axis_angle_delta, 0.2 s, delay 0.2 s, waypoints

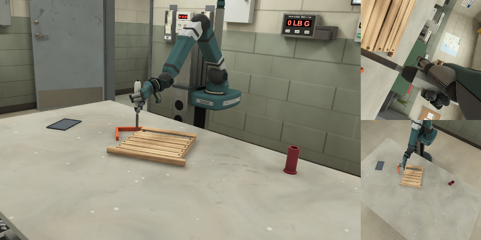R 8 -666 170, -60 -73 -33, 74 -66 10, 0, tips 65 96 79, 22 32 68, 4 34 59. Base. Camera 977 -1580 501, -57 77 -29, 79 60 6

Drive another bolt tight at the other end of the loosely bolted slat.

position: 0.0 0.0 -0.2; rotation: 0.61 -0.48 -0.63 0.3; thumb: -0.1 0.0 0.1; index: 0.0 0.2 -0.4; middle: 0.0 0.5 -0.4
base: 0.0 0.0 0.0
